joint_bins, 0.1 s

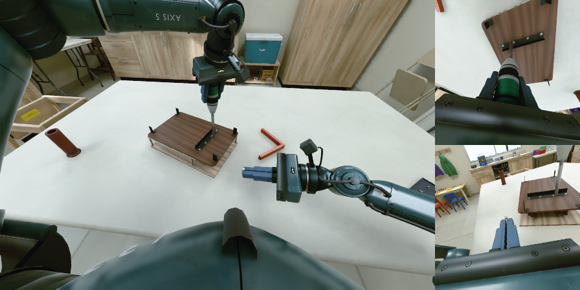R joints 45 66 -68 133 -62 19 -57, 339 -47 115, 17 95 -24, 98 -18 0, 2. L joints 120 14 -109 80 -79 88 -84, 539 73 225, 28 19 -94, -57 82 0, 37. Torso joints 270. Base. Head 6 45. Camera 110 8 441, 70 7 -71, 10 -99 0

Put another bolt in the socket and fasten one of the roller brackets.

128 128 128 128 128 128 128 0 128 127 128 126 128 128 127 1 128 128 128 128 128 128
